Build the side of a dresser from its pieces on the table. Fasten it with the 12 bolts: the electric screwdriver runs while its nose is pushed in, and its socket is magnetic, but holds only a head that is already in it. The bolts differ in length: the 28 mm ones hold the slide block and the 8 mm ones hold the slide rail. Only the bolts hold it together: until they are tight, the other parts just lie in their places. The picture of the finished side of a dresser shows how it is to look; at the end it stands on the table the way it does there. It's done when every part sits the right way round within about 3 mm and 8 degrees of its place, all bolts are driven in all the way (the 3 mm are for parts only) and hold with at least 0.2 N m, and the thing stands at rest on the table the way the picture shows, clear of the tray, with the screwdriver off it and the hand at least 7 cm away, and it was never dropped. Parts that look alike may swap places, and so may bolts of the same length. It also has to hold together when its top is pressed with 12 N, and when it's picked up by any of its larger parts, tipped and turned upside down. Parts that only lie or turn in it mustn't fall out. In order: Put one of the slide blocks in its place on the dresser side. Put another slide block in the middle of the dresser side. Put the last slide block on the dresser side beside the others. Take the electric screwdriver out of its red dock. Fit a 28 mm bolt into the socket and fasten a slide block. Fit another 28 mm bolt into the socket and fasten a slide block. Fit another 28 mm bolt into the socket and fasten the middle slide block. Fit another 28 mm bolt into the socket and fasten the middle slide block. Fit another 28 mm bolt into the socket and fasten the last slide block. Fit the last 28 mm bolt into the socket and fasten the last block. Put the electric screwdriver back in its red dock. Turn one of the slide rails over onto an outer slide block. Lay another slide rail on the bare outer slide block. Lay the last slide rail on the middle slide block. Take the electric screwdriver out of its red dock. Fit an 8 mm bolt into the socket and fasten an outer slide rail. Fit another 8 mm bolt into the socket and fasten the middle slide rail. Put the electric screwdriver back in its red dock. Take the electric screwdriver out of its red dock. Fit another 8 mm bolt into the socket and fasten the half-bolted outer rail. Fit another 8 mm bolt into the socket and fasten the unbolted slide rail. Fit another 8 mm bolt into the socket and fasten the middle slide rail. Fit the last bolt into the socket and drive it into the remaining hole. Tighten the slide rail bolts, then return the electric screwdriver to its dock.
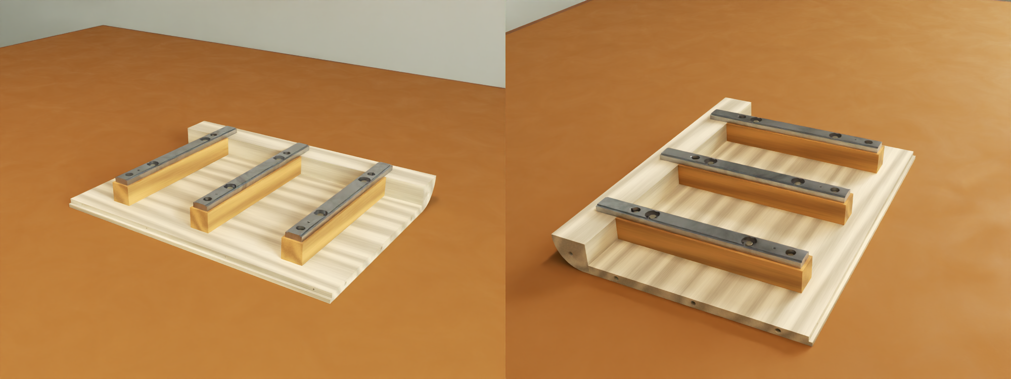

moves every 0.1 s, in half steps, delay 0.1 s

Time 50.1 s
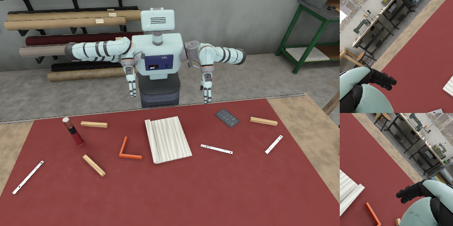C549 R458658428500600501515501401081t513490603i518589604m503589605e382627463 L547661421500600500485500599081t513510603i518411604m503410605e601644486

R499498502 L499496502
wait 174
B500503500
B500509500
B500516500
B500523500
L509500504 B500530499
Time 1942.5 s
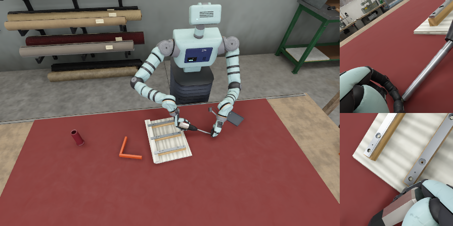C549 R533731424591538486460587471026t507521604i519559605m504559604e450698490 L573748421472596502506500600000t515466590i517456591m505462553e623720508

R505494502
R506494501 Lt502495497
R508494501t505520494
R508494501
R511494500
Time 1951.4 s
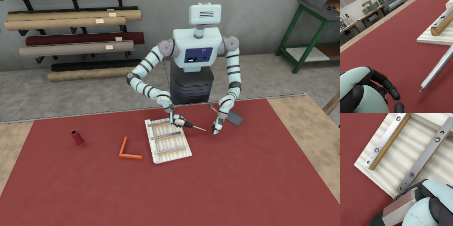C549 R525721424591540490459586469026t507521604i519559605m504559604e444690491 L572739421473596502507500600001t514470590i516450592m505463556e623718506

R488422488493470515500 L514466513503524499500i499500500m500500504
R492430488493468516500 L517482516503530499500m500500504
R492446490493470516500 L519492515502534501500m500500502
R491458491491470516500 L519496515502536501500
R493466492489470515500 L519496515502536501500
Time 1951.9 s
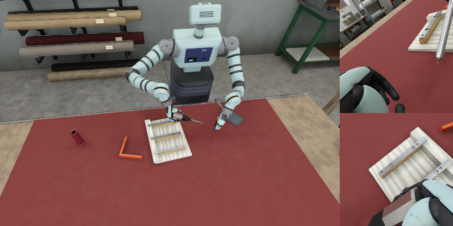C549 R521704421584553511458577453026t507521604i519559605m504559604e447679484 L576732424474596509530499595002t514471590i515450592m505463562e628714504

R494472493489470515500 L519496517502536501500
R495474496491470516500 L519494517501534498500
R497474497489470515500 L518494519501534498500
R498474499487470514500 L519496517503536499500
R497476501487470514500 L519498517503536499500
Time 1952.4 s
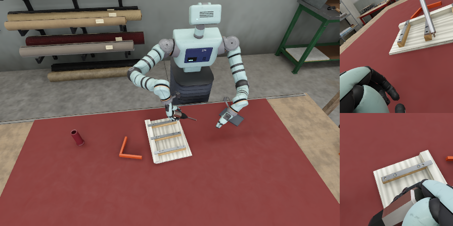C549 R518698419570566528464566434026t507521604i519559605m504559604e451673480 L581731429480596518560498580002t514471590i515450592m505463562e633711503

R499476502487470514500 L519498517503536499500
R498476504487472514500 L519498517503536499500
R497476507485472513500 L516498518501536498500
R498478510485470513500e510502493 L516498518501534498500
R498478510483470512500 L516498518501534498500
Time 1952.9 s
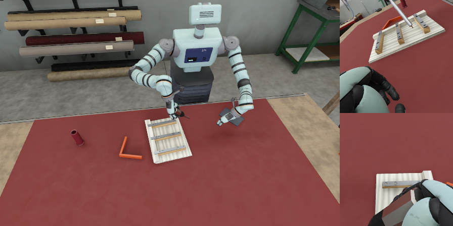C549 R517693420551578536477553418026t507521604i519559605m504559604e453670478 L586732433489596525584496555002t514471590i515450592m505463562e634707500

R500480511483472512500 L516496518501536498500
R499478513483472512500 L517494516501536498500
R496480518484470510500 L517494516501536498500
R493482521482470510500 L516496518501536498500
R492484523482472510500t505520494 L514496517501536498500
